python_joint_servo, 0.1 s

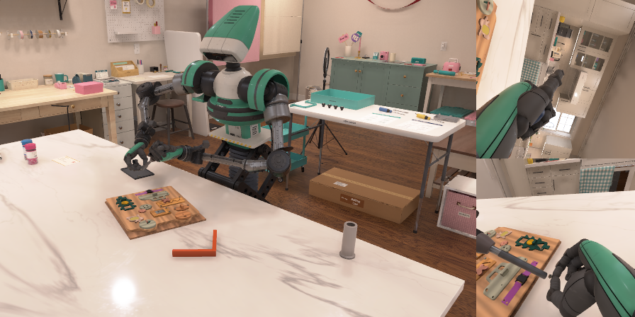R joints 59 67 -81 121 18 -29 109, 489 -107 76, 13 67 -73, 99 -14 5, 0, tips 18 39 106, 19 52 108, 7 45 65, -10 42 58, -21 41 53. L joints 28 30 -58 112 103 50 60, 519 21 254, 52 -48 70, -85 -34 40, 0, tips 65 -96 80, 21 -39 75, 5 -38 75, -11 -32 68, -28 -41 72. Torso joints 229. Base. Camera 1409 1269 713, -70 -63 -34, -68 74 2
right.servo_j([1.035, 1.172, -1.413, 2.112, 0.321, -0.502, 1.906])
right.gripper.move(0.000)
right.move_thumb(0.018, 0.039, 0.106)
right.move_index(0.019, 0.052, 0.108)
right.move_middle(0.007, 0.045, 0.065)
right.move_ring(-0.010, 0.042, 0.058)
right.move_little(-0.021, 0.041, 0.053)
left.servo_j([0.483, 0.530, -1.011, 1.963, 1.795, 0.876, 1.048])
left.gripper.move(0.000)
left.move_thumb(0.065, -0.096, 0.080)
left.move_index(0.021, -0.039, 0.075)
left.move_middle(0.005, -0.038, 0.075)
left.move_ring(-0.011, -0.032, 0.068)
left.move_little(-0.028, -0.041, 0.072)
torso.move(0.229)
base.move(0.000, 0.000, 0.000)

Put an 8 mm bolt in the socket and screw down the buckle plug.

right.servo_j([1.032, 1.166, -1.410, 2.116, 0.316, -0.511, 1.910])
right.move_thumb(0.019, 0.042, 0.105)
right.move_index(0.020, 0.049, 0.106)
right.move_ring(-0.010, 0.041, 0.058)
right.move_little(-0.021, 0.040, 0.053)
left.servo_j([0.483, 0.529, -1.010, 1.965, 1.799, 0.876, 1.045])
left.move_index(0.021, -0.041, 0.071)
left.move_middle(0.005, -0.039, 0.070)
left.move_ring(-0.011, -0.033, 0.063)
left.move_little(-0.028, -0.041, 0.070)
